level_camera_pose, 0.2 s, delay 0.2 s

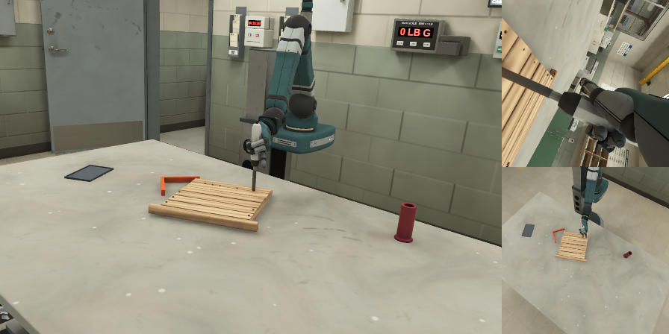R -13 345 1266, -80 34 -49, 48 -11 -87, 0, tips 65 96 79, 21 32 68, 4 33 59. Base. Camera 501, 2 29 96, 100 -6 0
R497586566420534451548489413000t500500500i500500500m500500500 B500500500

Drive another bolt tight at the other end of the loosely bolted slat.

R497587566420535451548489413000t499500501i501502495m500505495
